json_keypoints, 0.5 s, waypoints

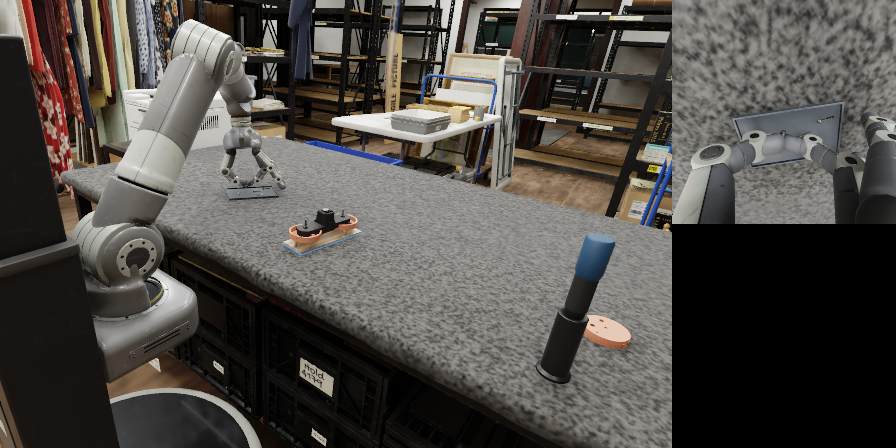R 569 238 23, -1 -13 -99, 73 -67 8, 0, tips 0 -10 157, 30 106 171, 0 7 160, -30 105 171. Base. Camera -236 -680 427, 75 53 -40, 60 -80 7
{"arm": {"points": [570.6, 253.5, 142.5, 561.9, 245.0, 22.7, 576.6, 231.6, 24.2], "thumb": [0.0, -10.2, 157.4], "index": [30.3, 105.5, 170.7], "middle": [0.0, 7.2, 159.6], "ring": [-30.3, 105.5, 171.0]}, "base": [0.0, 0.0, 0.000]}

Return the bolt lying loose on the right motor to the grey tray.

{"arm": {"points": [570.6, 253.7, 137.8, 562.0, 245.3, 18.0, 576.7, 231.8, 19.6], "thumb": [0.0, -9.2, 157.4], "index": [30.3, 104.6, 171.0], "middle": [0.0, 2.2, 156.5], "ring": [-30.3, 104.6, 171.2]}}
